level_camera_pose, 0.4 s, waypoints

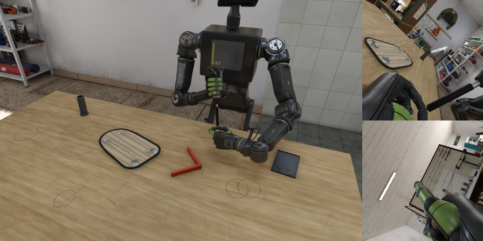R 170 405 930, 36 -48 -80, -93 -21 -30, 0, tips 66 95 80, 21 32 67, 6 29 60, -11 27 59, -29 44 74. L 158 614 907, -15 13 98, 99 2 15, 0, tips 18 -41 106, 19 -53 107, 7 -44 66, -10 -41 59, -22 -41 54. Base. Camera 728, 0 54 84, 100 0 0
R543601483536452420407479470000t500500500i500500500m500500500r500500500l500500500 L539654477485513598599502515000t500500500i500500500m500500500r500500500l500500500 B500500500

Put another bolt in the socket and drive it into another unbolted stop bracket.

R543601482536452420407479470000t498500501i500501496m500503499r500503496l500500499 L539654477479513597598504520000t500498499i500501499r500499499l501500499
